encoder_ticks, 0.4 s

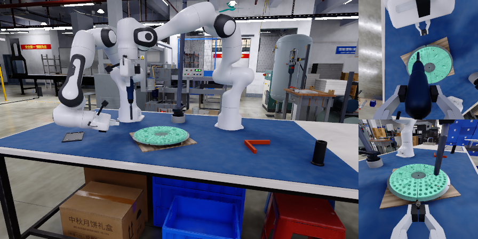R joints -11 38 8 118 54 90 23, 493 -209 104, -46 87 -17, 88 47 0, 2. L joints 15 24 39 96 -17 66 -17, 493 -127 305, 0 0 -100, -97 -25 0, 36. Camera 1406 326 380, -95 -21 -24, -22 97 1
1919,2480,2141,3387,2666,3076,2314,2,2217,2318,2495,3143,1860,2798,1857,36

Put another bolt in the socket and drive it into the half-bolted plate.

1919,2480,2141,3387,2666,3076,2313,0,2314,2412,2480,2980,1817,2876,1907,27
